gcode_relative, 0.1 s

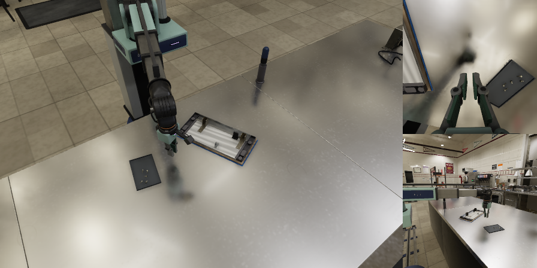R 754 -220 831, 2 1 -100, 43 -90 0, 10. Base. Camera 1359 -471 1647, -56 36 -74, 55 84 -1

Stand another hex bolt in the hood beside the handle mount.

G91 G1 X-6.6 Y-19.2 Z-3.7 A0.1 B0.2 C-8.1 S10.5
